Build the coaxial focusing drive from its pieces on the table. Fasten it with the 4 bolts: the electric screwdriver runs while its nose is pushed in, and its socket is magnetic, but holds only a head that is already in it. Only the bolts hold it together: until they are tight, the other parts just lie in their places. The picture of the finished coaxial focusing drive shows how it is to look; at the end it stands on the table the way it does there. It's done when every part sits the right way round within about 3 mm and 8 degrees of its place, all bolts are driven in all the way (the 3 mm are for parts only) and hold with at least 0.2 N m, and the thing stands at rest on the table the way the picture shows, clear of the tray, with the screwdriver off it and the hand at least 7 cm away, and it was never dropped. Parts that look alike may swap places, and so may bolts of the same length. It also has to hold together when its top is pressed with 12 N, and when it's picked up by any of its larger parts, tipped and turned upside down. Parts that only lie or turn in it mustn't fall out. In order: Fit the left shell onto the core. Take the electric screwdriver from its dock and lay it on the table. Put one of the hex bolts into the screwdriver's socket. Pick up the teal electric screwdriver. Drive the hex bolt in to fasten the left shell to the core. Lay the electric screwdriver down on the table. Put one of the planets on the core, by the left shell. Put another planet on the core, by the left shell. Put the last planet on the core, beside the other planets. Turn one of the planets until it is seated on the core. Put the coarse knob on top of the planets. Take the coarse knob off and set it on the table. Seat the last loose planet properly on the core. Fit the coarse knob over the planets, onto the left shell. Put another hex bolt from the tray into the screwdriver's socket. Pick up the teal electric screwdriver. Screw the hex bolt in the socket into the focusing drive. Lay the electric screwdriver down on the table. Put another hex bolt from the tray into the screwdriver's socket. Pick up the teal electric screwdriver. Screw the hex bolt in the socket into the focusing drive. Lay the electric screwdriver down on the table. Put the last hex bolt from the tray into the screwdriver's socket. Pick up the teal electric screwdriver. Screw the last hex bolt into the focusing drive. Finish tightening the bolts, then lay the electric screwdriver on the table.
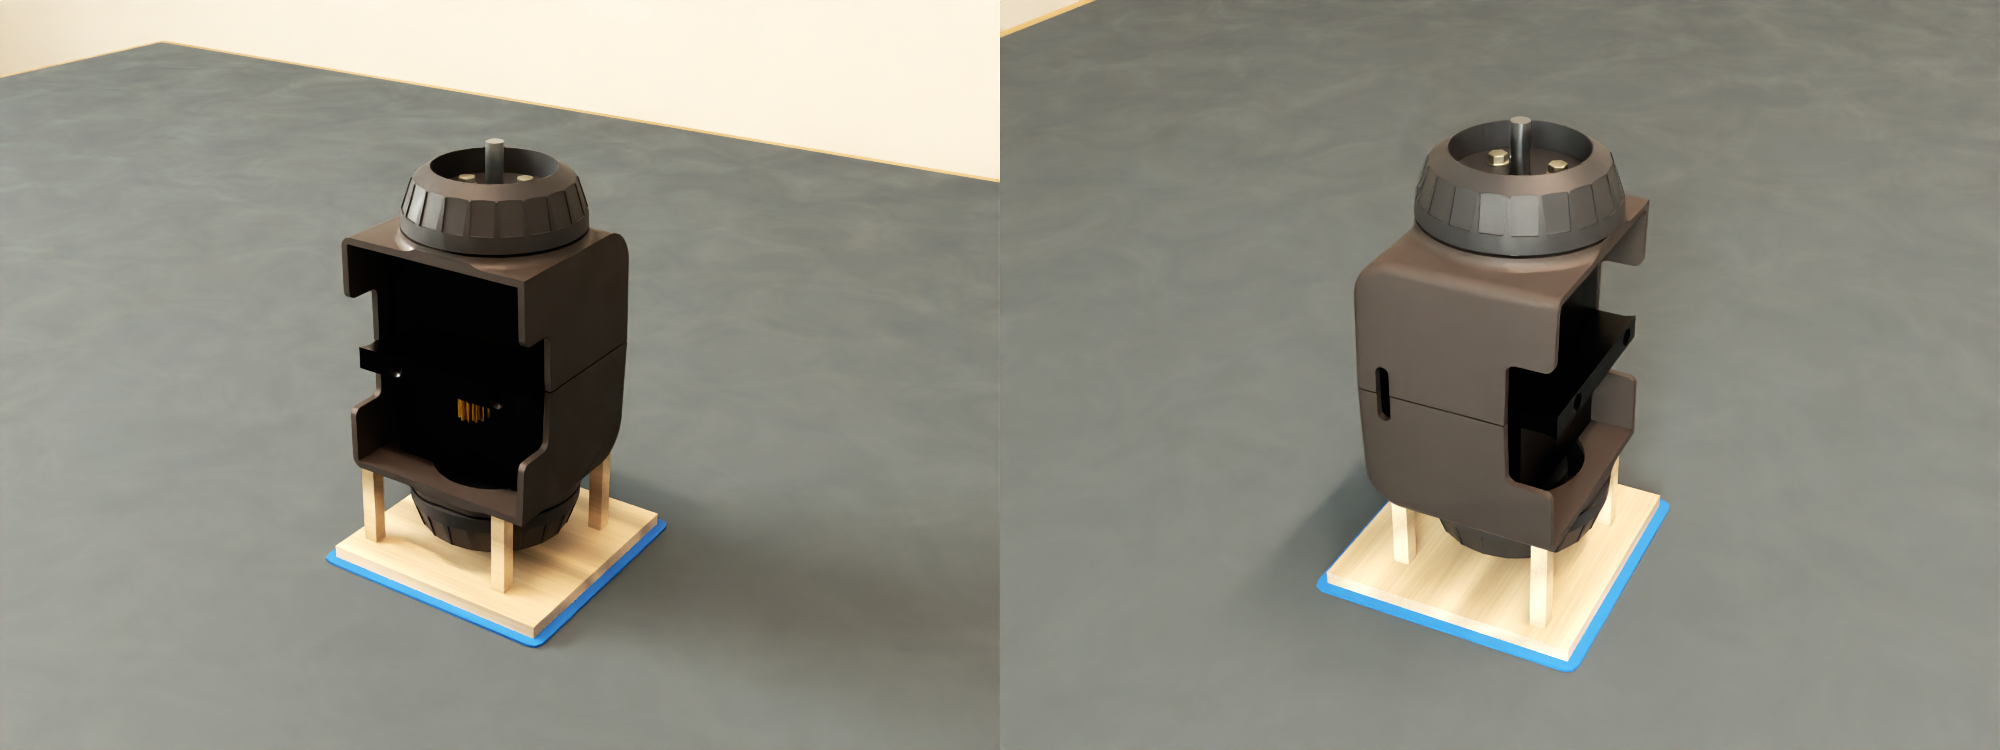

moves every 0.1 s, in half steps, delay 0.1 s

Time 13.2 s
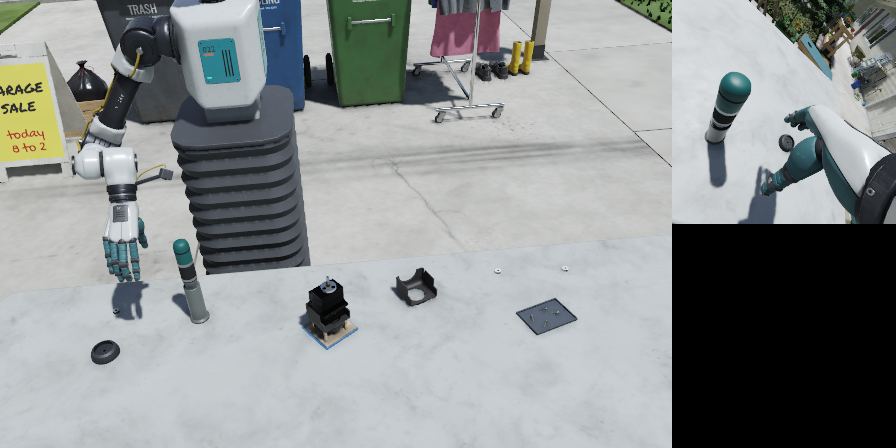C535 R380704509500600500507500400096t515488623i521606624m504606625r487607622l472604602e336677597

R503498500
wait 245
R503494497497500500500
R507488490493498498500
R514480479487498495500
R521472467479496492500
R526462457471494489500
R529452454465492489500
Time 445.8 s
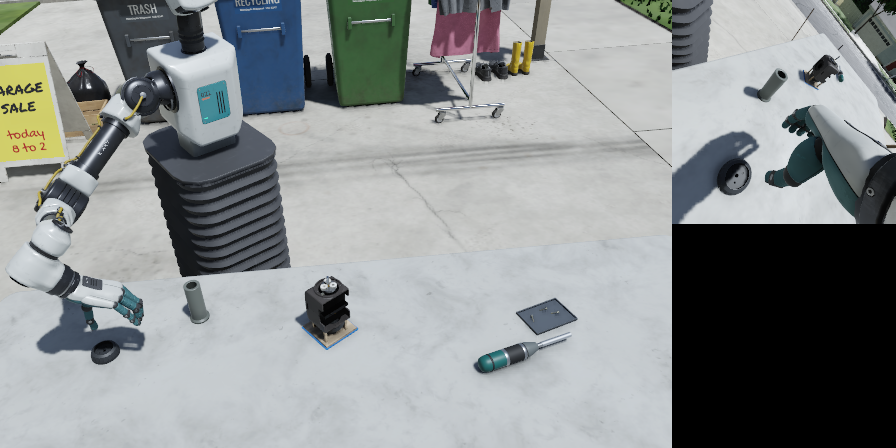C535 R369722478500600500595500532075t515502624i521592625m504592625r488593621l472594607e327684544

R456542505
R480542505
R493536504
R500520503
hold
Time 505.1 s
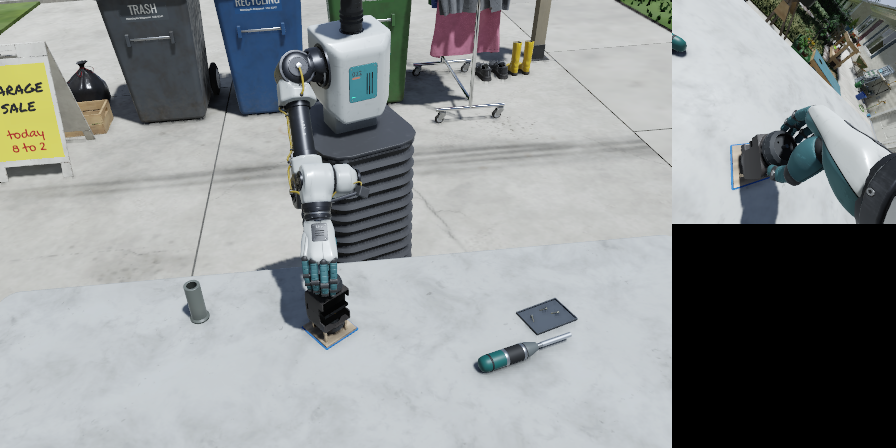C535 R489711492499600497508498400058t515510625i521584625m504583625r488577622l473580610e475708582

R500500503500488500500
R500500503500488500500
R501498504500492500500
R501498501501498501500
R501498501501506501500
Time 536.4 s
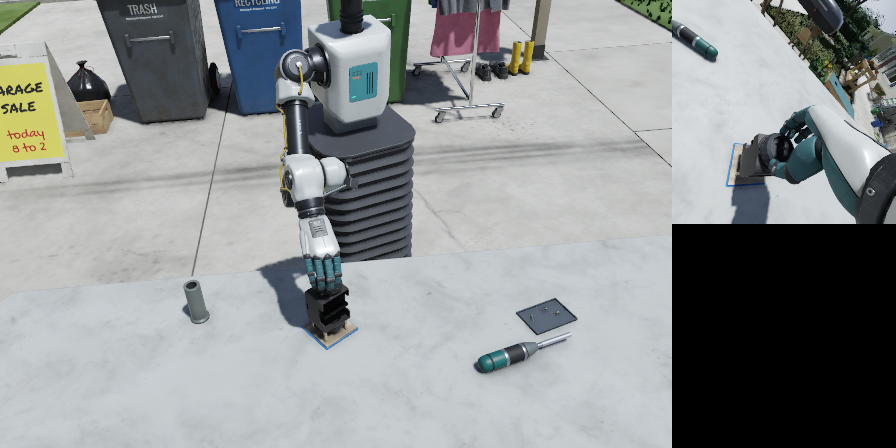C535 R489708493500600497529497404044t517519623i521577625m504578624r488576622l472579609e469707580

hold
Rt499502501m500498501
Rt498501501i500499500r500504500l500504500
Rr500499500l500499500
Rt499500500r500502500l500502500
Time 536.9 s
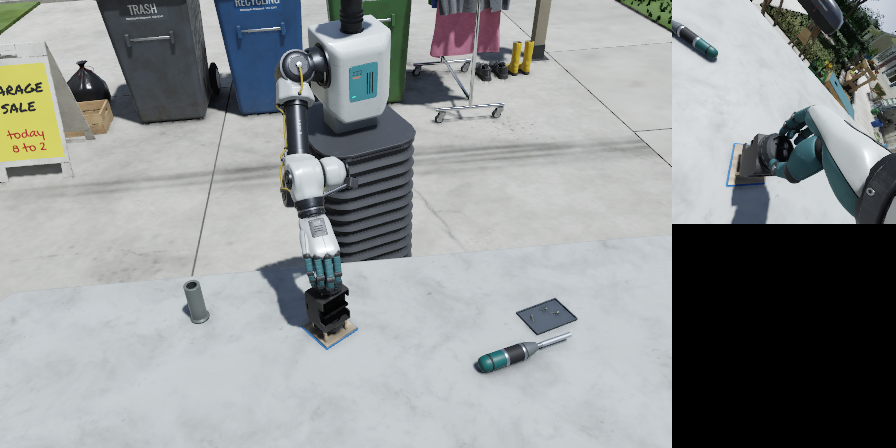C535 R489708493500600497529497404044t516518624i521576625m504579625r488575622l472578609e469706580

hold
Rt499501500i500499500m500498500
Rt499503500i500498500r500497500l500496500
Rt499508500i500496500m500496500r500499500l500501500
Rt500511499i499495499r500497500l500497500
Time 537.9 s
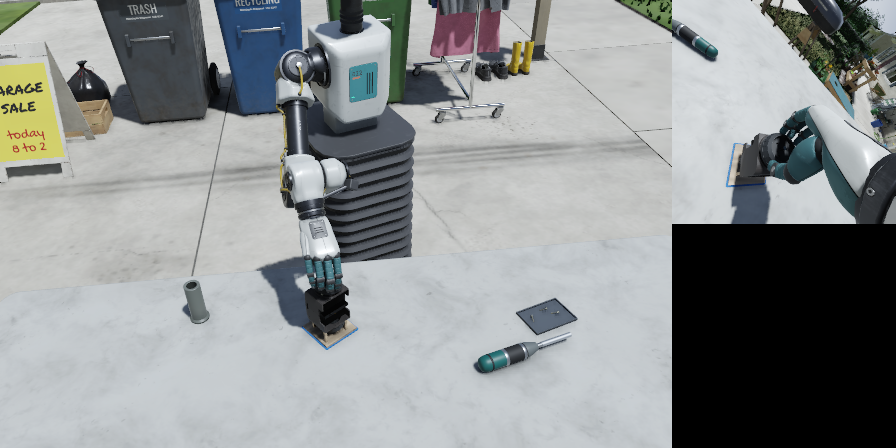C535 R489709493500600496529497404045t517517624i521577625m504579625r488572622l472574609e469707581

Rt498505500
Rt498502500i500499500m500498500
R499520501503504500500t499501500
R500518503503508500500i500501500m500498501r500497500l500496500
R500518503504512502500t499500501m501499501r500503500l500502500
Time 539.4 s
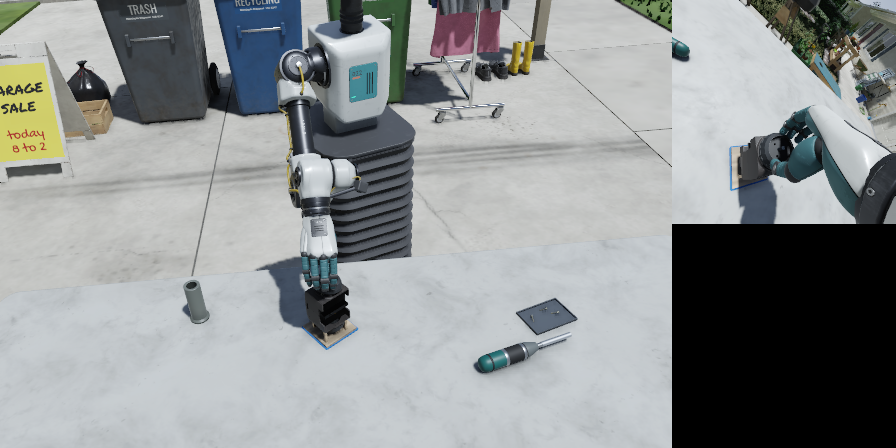C535 R489708492500600497508497400043t515520624i521576625m504579626r488576622l472577609e475707581

R500520503504514502500t501500500
R501520504504514502500
R501520504503512500500i500499500
R501520504501508501500t500500501
hold
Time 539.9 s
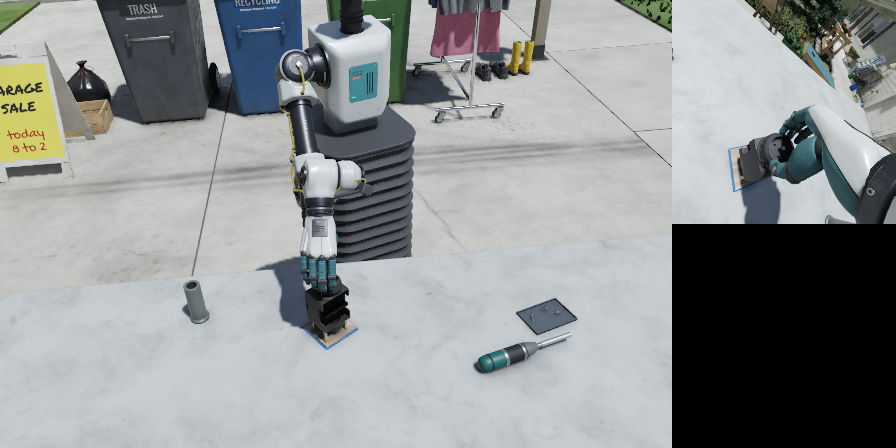C535 R489709492499600497498497400045t516518624i522577625m504579626r488575622l472575609e478707581

Rt499502500
R500516506t499504500
Rt500505499i499498500
Rt500506499i499497500
Rt500504500
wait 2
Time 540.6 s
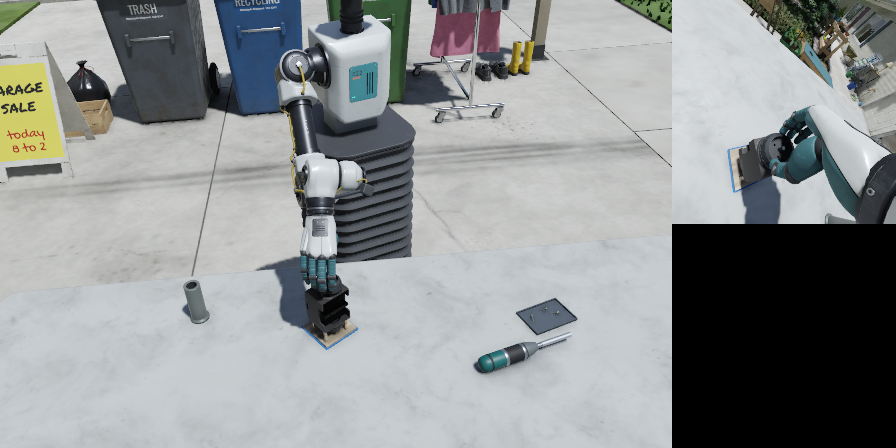C535 R489708492499600496497496400044t516519624i521577625m504579626r488575622l472575609e478707582

Rt499501500i500499500
Rt499500500
hold
Rt500500501i499499501
hold
hold
Rt500502500
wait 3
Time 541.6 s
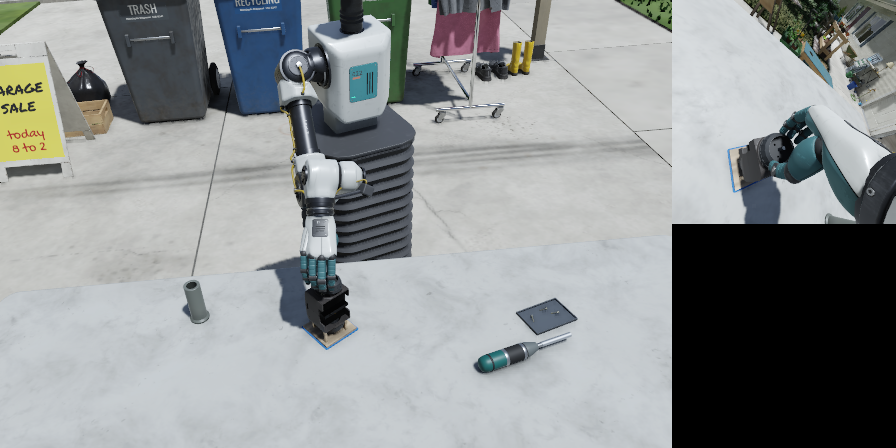C535 R489709492499600497497496400047t516517624i521578626m504579626r488575622l472575609e478707582

R500514503503502500500t499504500
R500514503503506500500i500497500
R501514504503508500500
R501516504503510500500t500502500i500498500
R501516504503512500500
R501518504504512502500t500499500i499499500m500499500r500503500l500505500
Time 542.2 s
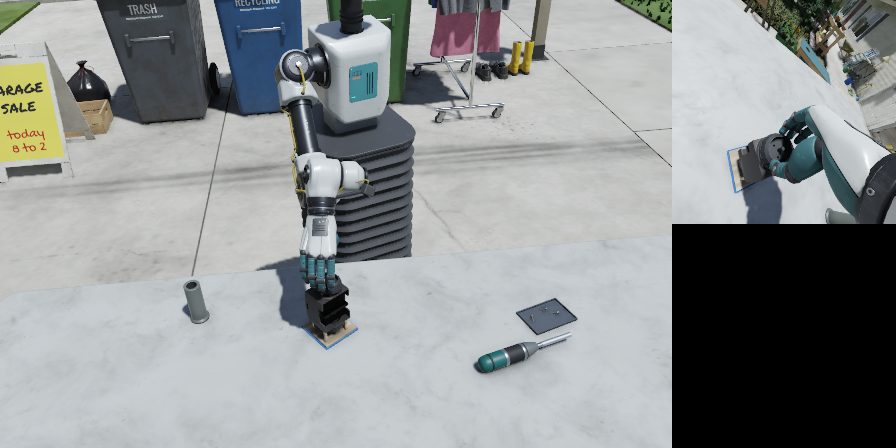C535 R489708492499600497492497400044t515518624i522577626m504578626r488575622l472575609e480707581

R501516504504512502500
R501516504503512500500
R500514506503512500500t500503500i500498500
R500512506503512500500t500506500i500496500m500497500
R500512506503512500500t500507500
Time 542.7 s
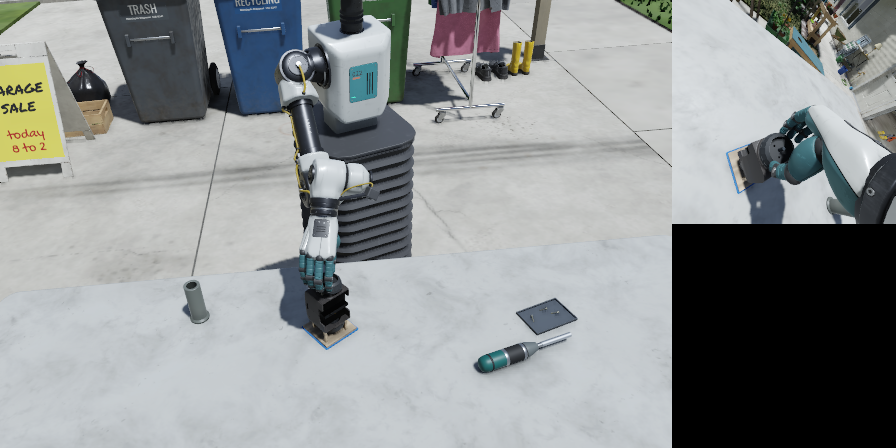C535 R489709492499600498482497402047t515517624i521578625m504579625r488578622l472580609e482706581

R501514504501512501500
R501516504501512501500t500504500m500497500r500497500l501495500
R501516504503512500500t500502500i500498500
R501516504503510500500t500501500
Ri500499499l500499500
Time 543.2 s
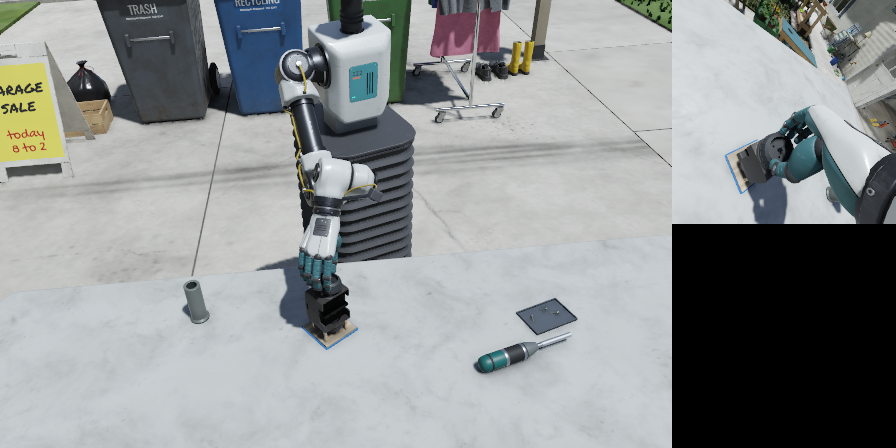C535 R489708492499600497473497404043t515519624i521577625m503578626r488575622l473575609e484705581

Rt500500501i500499500
R500516506503502500500
Ri499499500
Rt500501500m501498500
hold
R503514506
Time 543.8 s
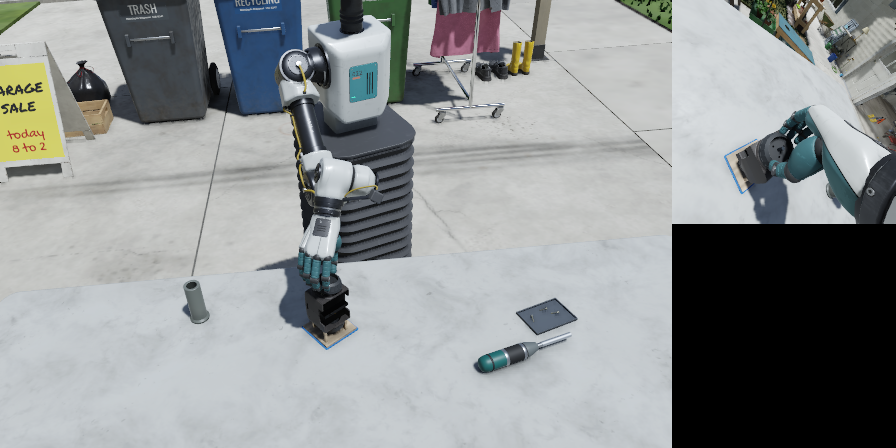C535 R489709492498600498470497405046t515517624i521578625m504579626r488575622l473575609e485705581

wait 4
Rt500502500
Rt500501500r500503500l500505500
Rt500502500r500499500l500501500
Rr500499500l500499500
Rr500502500l500502500
Rt500503500m500497499r500499500l500499500
Rr500499500
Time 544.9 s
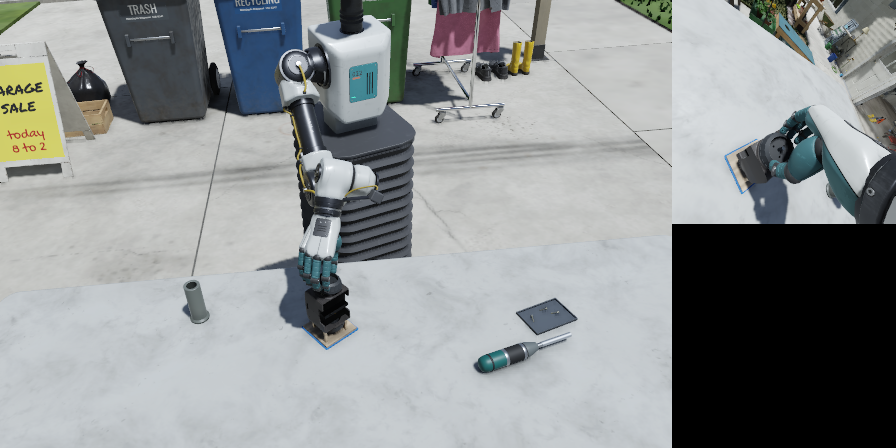C535 R489709492498600498470497405046t516518624i521578625m504579626r488576622l473578609e485705581

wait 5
Rt499501500
hold
hold
hold
Rt500502500i500497500
Rt500503500
hold
hold
Rt500501500
Ri500499500
hold
hold
hold
Ri499497500
Rt500503500
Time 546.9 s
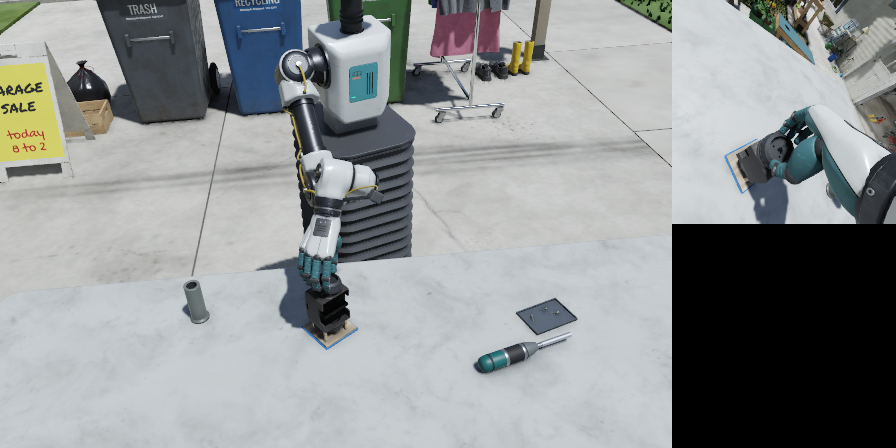C535 R489709492498600498470497405044t515519623i521577625m504579625r488574622l473576609e485705581

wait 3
Rt500501500
Ri500499500
hold
Rt500501501
Rt500502501i500497501
Rt500503500m500497500
Rt500503500
Rt500502500
Rt500501501i499499500
hold
Rt500500501
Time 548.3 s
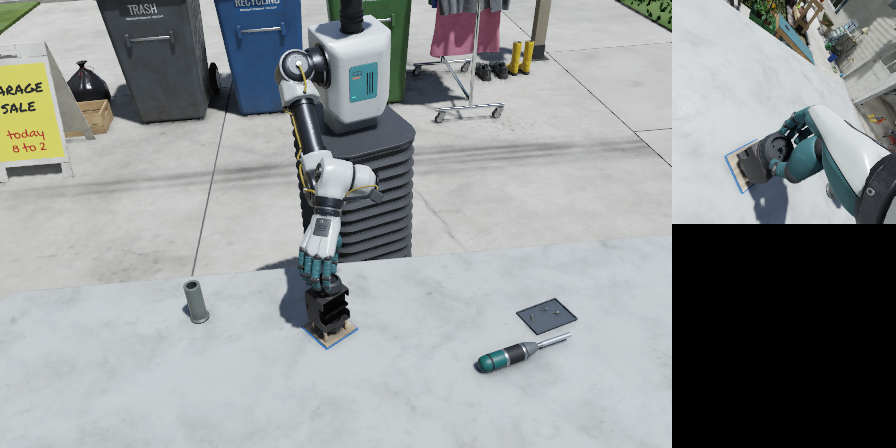C535 R489708492498600497470497405044t515519624i521577626m503578625r488574622l473576609e485705581

hold
hold
Rt500501500
hold
Rt500501500m501498500
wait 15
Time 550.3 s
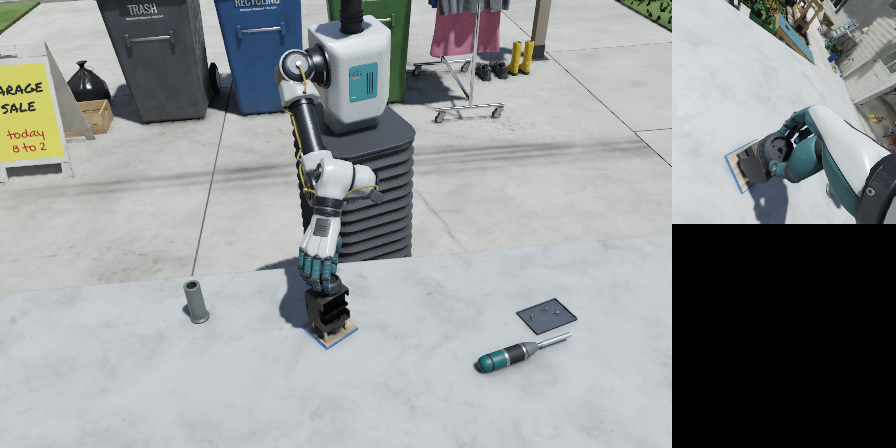C535 R489709492498600498470497405047t515517625i521578626m504579625r488574622l473576609e485705581

hold
hold
hold
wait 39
R501508504t499500500i500499500m500498500r500501500l500501500
R501498501t500499500i500500499m500499500r500503500l500503500
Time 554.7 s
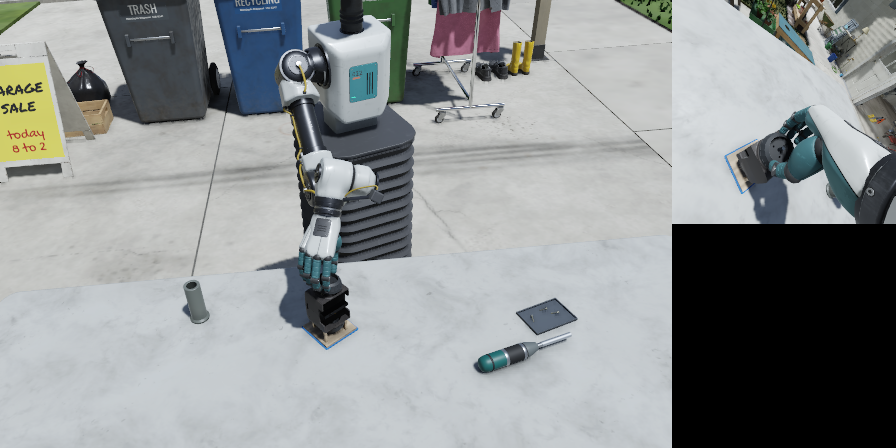C535 R489709492498600498470497405047t515517625i521578626m504579625r488574622l473576609e485705581

R501494501t500493500i500505500m500505500r500509500l501507500
Rt500493500i500506500r500509500l500510500
Rt500494500
Rt500496500r500503500
Rt500499500
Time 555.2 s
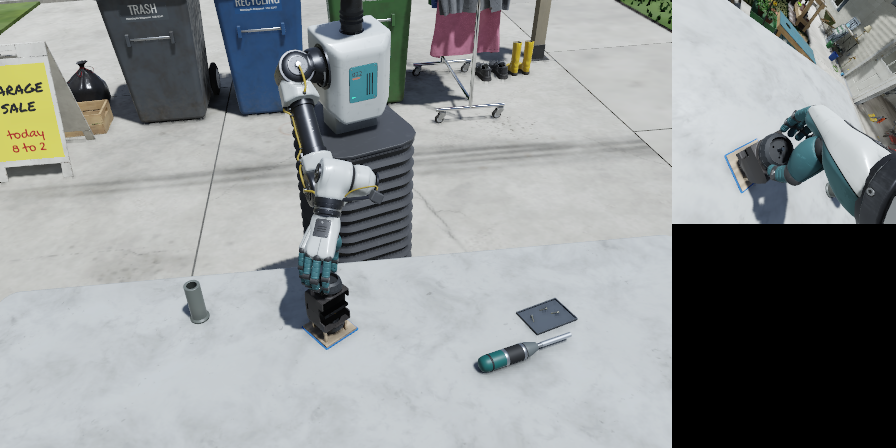C535 R489708491498600499470498405059t515510625i521584625m504583625r488584622l472586609e485705581

Rt500498500i500502500m500502500r500502500l500501500
Rt500497500i500504500m500505500r500504500l501502500
R501498501
Rl500502500
Rl500502499
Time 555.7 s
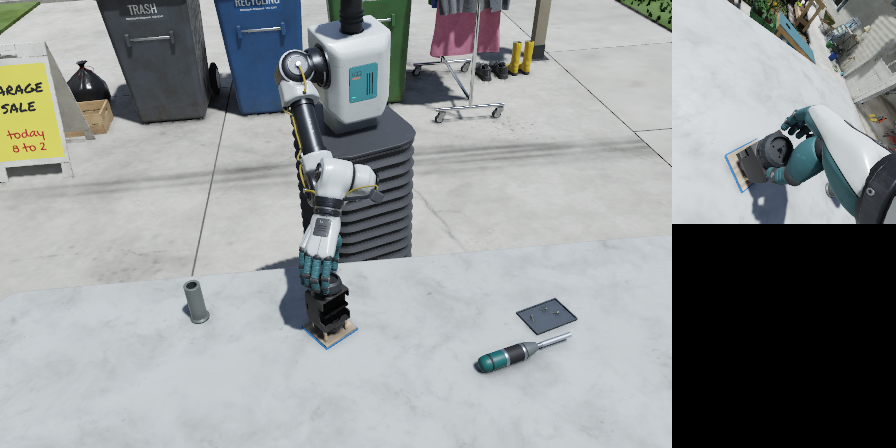C535 R489708492498600499470498405066t515506625i521587625m504588625r488588622l473589609e485705581

hold
hold
Rl499503499
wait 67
R500498503
R501502504
R501508504
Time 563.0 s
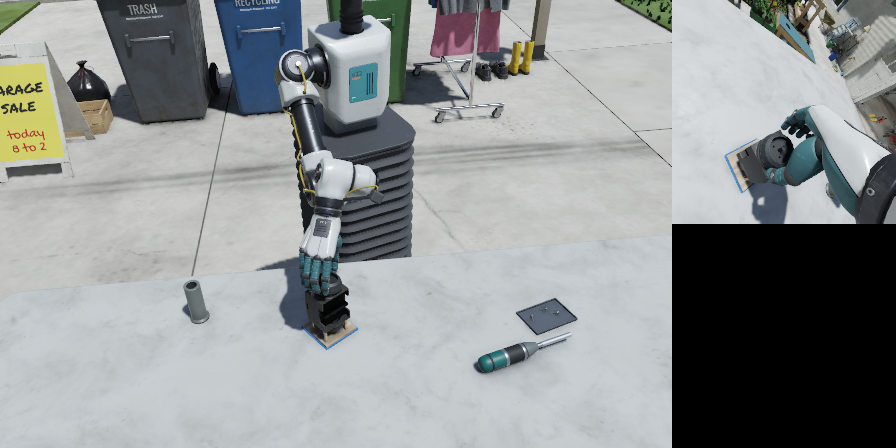C535 R489709492498600499470498405068t515506625i521588625m504589625r488589622l473588609e485705581

R501510504
R500508503
R500504503
hold
hold
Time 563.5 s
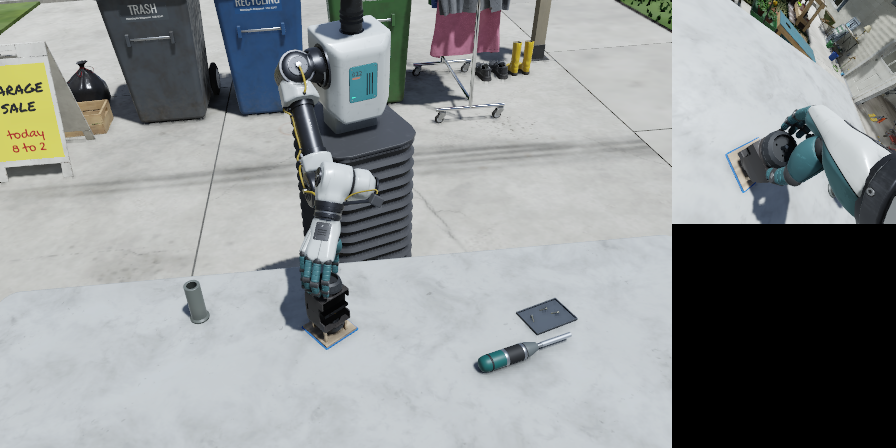C535 R489711492498600499470498405068t515506625i521588625m504589625r488589622l473588609e485706582

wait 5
Rt500504500i500495500m500495500r500495500l499498500
Rl499498500
Rt500504500i500495500m500495500r500495500l499499499
Rt500504500i499500500m500496500r500497500l500502499
Ri500498500m500499500r500496500l499498498
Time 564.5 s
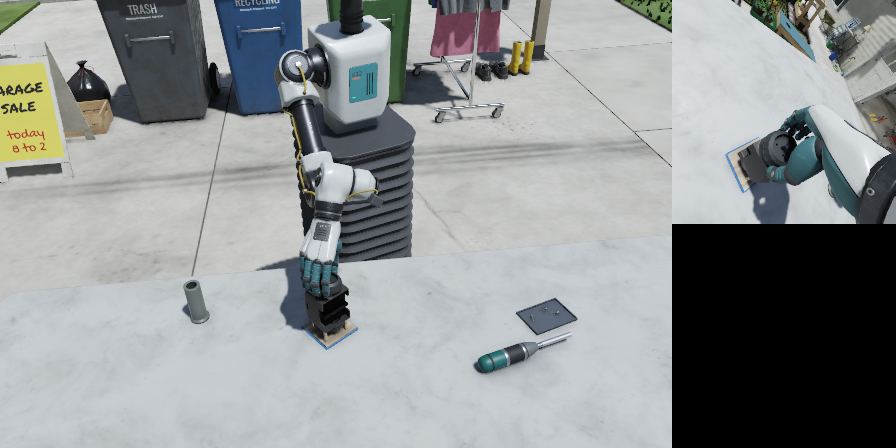C535 R489711492498600499470498405060t515509625i521584625m504584625r488583622l473583611e485706582

Rt500507500i500496500m500499500
hold
Rt500507500i500494500m500497500r500497500l500499499
hold
Rt500507499m500496499
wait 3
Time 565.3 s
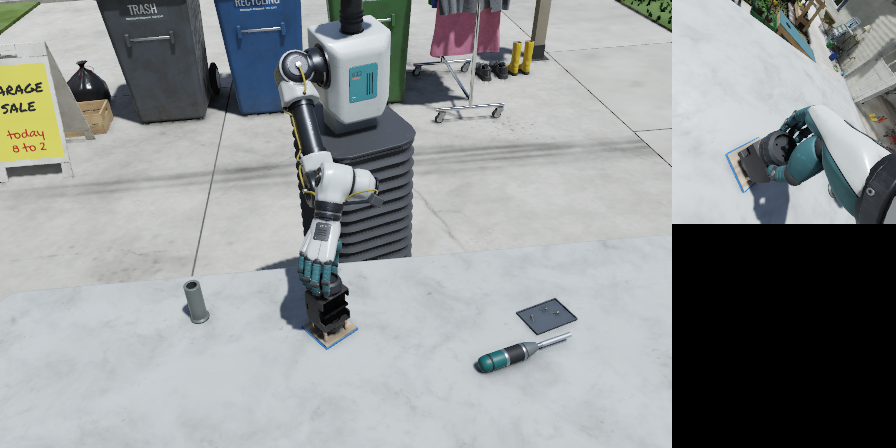C535 R489711492498600499470498405058t515511624i521583626m504583625r488578622l472579609e485706582

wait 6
R501498504t501507500
hold
R503498503500504500500
R503498503500508500500t500507500
R503498503500510500500
R501498501500512500500
R500498503500512500500
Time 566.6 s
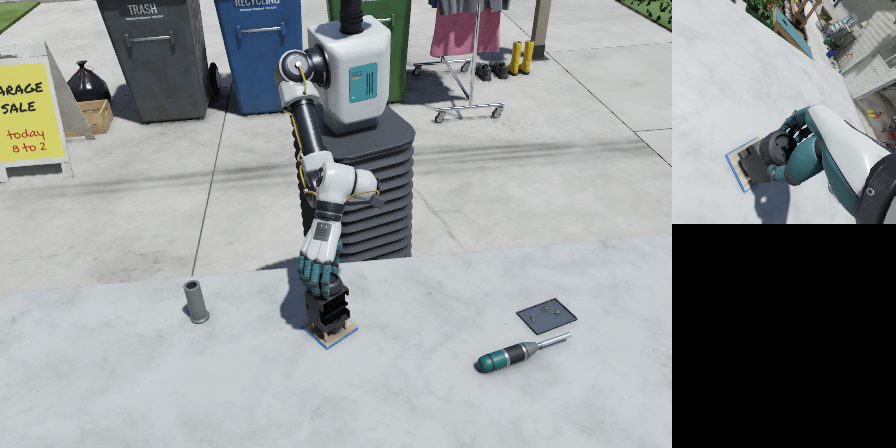C535 R489711492498600499467498406058t515511624i521583626m503584625r488578622l473579609e485706582

R500498503500510500500t502507500
R500498503500510500500
R500498503500510500500
R501498504499512501500
R503498503499510501500
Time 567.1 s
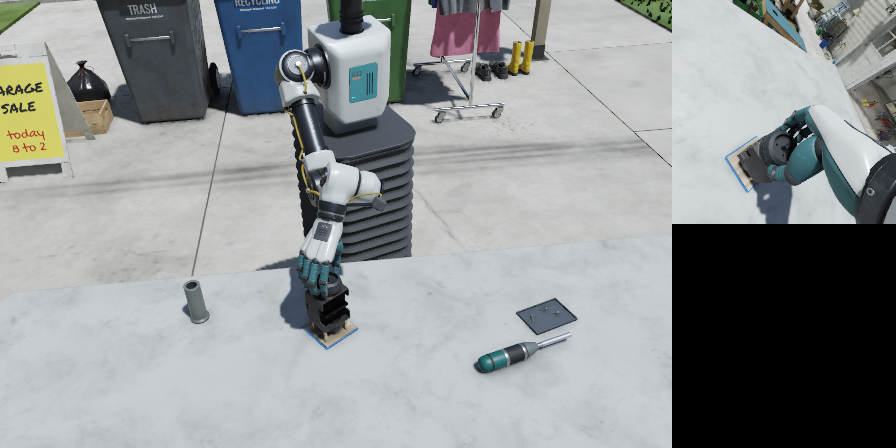C535 R489711492499600499458499409058t515511624i522583626m504584625r488578622l473579609e487705582

R503498503500510500500
R500498503500510500500
hold
hold
Rt502507500i499495500
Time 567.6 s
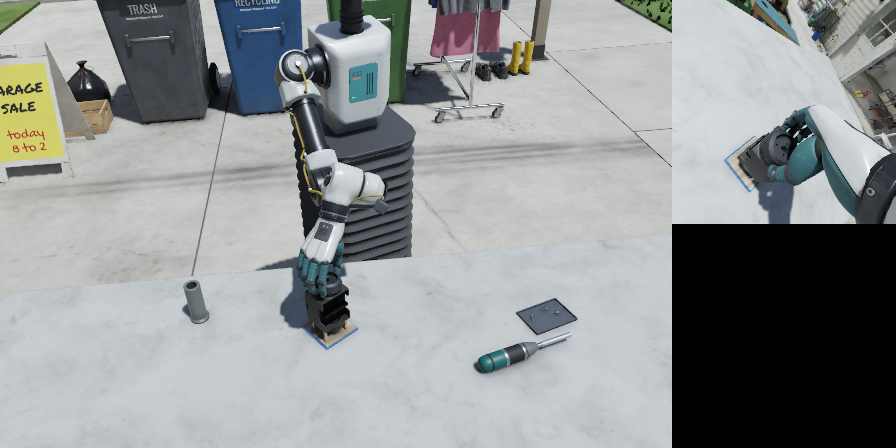C535 R489711492498600499452498413058t514511624i522583626m504584625r488578622l473579609e488704581

hold
hold
Rt503507500
hold
hold
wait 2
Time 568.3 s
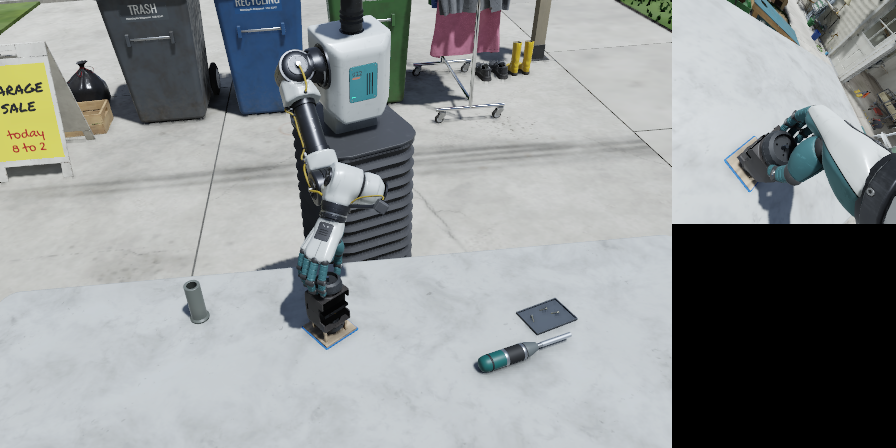C535 R489711492498600499451498413058t515511625i521583626m504584625r488578622l473579609e488704581

R500498503500506500500
R500498503500508500500
R501498501500512500500
R503498503499512501500
R501498504499512501500
R500498503499510501500t499506499i500495499m500497500r500498500l500498500
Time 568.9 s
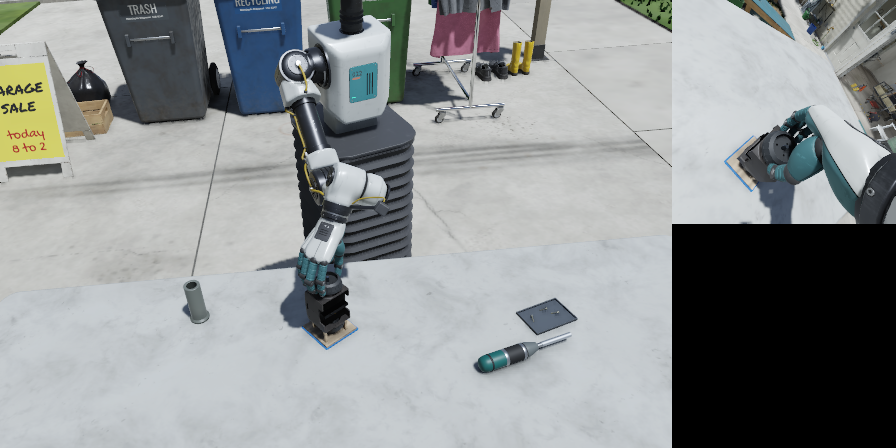C535 R489711492498600499446499416055t516513625i521582626m504583625r488578622l473579609e489703581

R500498503500510500500
R500496503500510500500t499504499r500498500
R500496503500512500500t500503500i500497500
R500496503500512500500t500502500i499498500
R500496503500510500500t500501500
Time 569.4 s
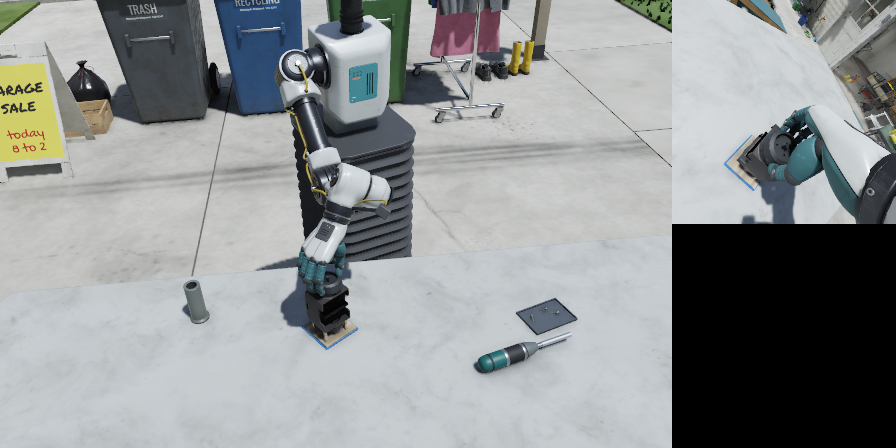C535 R489711492498600499439498421053t515513624i522581625m504582625r488576622l472578609e491702580

R500498503500508500500i499498500m500499500
R500498503499506501500
Rt500501500i500499500
hold
hold
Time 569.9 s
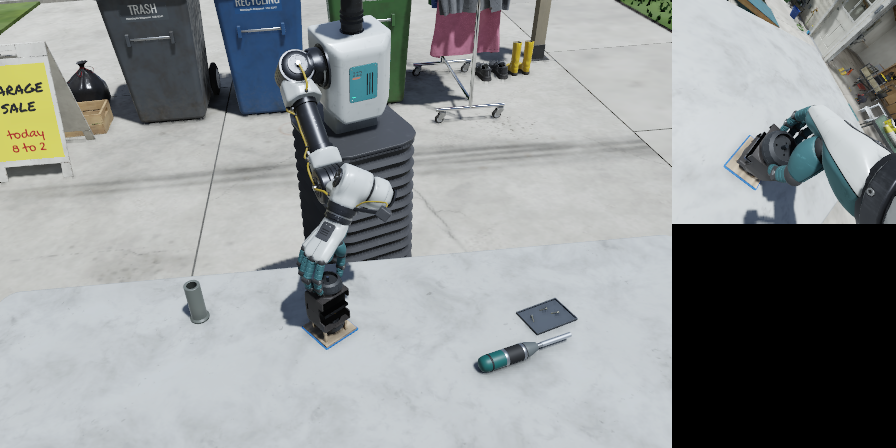C535 R489711492498600499434498425055t515512624i521581625m504582625r488575622l472578609e491702580

hold
hold
hold
hold
Rr500503500l500502500
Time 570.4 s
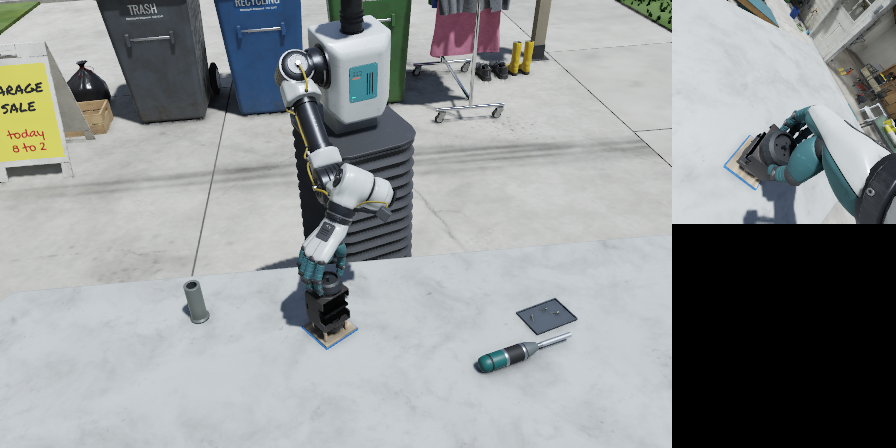C535 R489711492498600499434498425056t515511624i521581625m504582625r488575622l472578609e491702580

R503496503500500500500r500499500l500499500
Rr500499500
hold
hold
hold
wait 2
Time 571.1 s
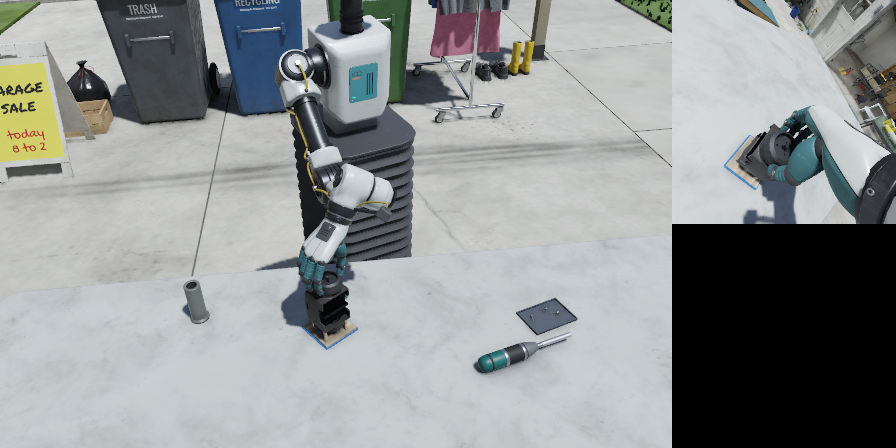C535 R489711492498600500434498425055t515512624i521581625m504582625r488575622l472577609e492702580

R500496503
hold
hold
hold
hold
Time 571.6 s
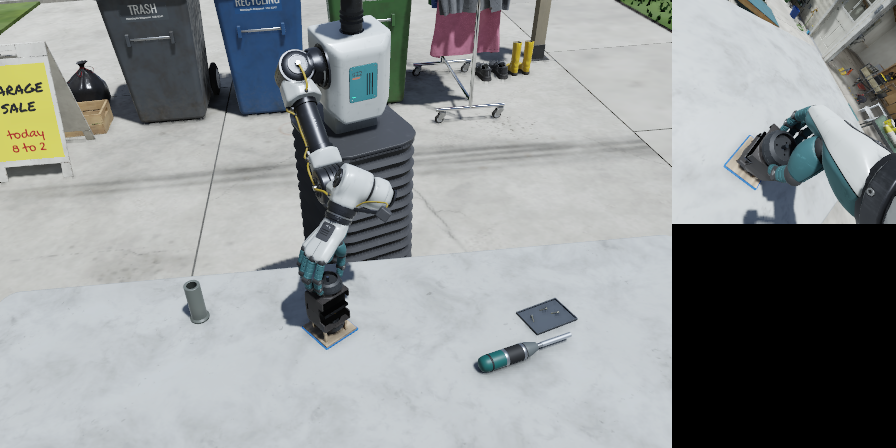C535 R489711492498600499434498425055t515512624i521581625m504582625r488575622l472577609e491702580

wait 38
Rt500501500
Rt500499500i500501500m500501500r500501500l500501500
Rt500497500i500503500m500503500r500503500l500503500
hold
Rr500503500l500503500
Rt500496500i500504500m500503500r500511500l500511500
